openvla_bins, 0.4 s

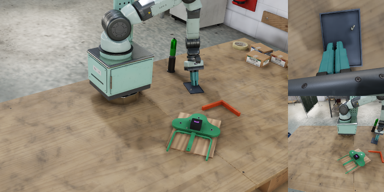R 275 -69 1978, 7 98 18, -94 13 -31, 6. Camera 1736, 5 -85 -52

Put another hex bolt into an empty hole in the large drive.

127 122 124 128 137 134 10
